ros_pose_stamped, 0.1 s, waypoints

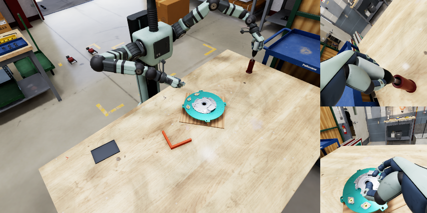R 466 -126 223, 5 83 -55, 100 -6 -1, 8, tips 15 25 90, 15 54 91, 6 36 62, -9 34 55. L 550 525 200, 3 -4 -100, -100 -2 -3, 27, tips 13 -20 104, 20 -59 105, 6 -59 105, -9 -36 47. Base. Camera 1125 -783 983, -56 41 -72, 64 76 -7
right_pose: {position: {x: 0.4659, y: -0.1263, z: 0.2232}, orientation: {x: -0.641, y: -0.603, z: -0.344, w: 0.328}}
right_gripper: {position: 0.0078}
right_thumb: {thumb_x: 0.0147, thumb_y: 0.0247, thumb_z: 0.0904}
right_index: {index_x: 0.0148, index_y: 0.0540, index_z: 0.0915}
right_middle: {middle_x: 0.0057, middle_y: 0.0363, middle_z: 0.0617}
right_ring: {ring_x: -0.0087, ring_y: 0.0339, ring_z: 0.0554}
left_pose: {position: {x: 0.5497, y: 0.5250, z: 0.2001}, orientation: {x: 0.712, y: -0.701, z: 0.025, w: 0.002}}
left_gripper: {position: 0.0269}
left_thumb: {thumb_x: 0.0130, thumb_y: -0.0195, thumb_z: 0.1041}
left_index: {index_x: 0.0199, index_y: -0.0591, index_z: 0.1051}
left_middle: {middle_x: 0.0057, middle_y: -0.0590, middle_z: 0.1053}
left_ring: {ring_x: -0.0086, ring_y: -0.0362, ring_z: 0.0469}
base: {forward: 0.0000, left: 0.0000, turn_left: 0.000}

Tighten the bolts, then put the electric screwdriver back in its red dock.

right_pose: {position: {x: 0.4661, y: -0.1265, z: 0.2231}, orientation: {x: -0.640, y: -0.600, z: -0.346, w: 0.334}}
right_gripper: {position: 0.0084}
right_thumb: {thumb_x: 0.0162, thumb_y: 0.0254, thumb_z: 0.0905}
right_index: {index_x: 0.0148, index_y: 0.0539, index_z: 0.0915}
right_middle: {middle_x: 0.0057, middle_y: 0.0363, middle_z: 0.0618}
right_ring: {ring_x: -0.0088, ring_y: 0.0338, ring_z: 0.0555}
left_pose: {position: {x: 0.5503, y: 0.5227, z: 0.1756}, orientation: {x: 0.708, y: -0.705, z: 0.029, w: 0.005}}
left_gripper: {position: 0.0110}
left_thumb: {thumb_x: 0.0151, thumb_y: -0.0476, thumb_z: 0.0941}
left_index: {index_x: 0.0182, index_y: -0.0448, index_z: 0.1012}
left_middle: {middle_x: 0.0049, middle_y: -0.0434, middle_z: 0.0994}
left_ring: {ring_x: -0.0085, ring_y: -0.0346, ring_z: 0.0482}
base: {forward: 0.0000, left: 0.0010, turn_left: 0.000}
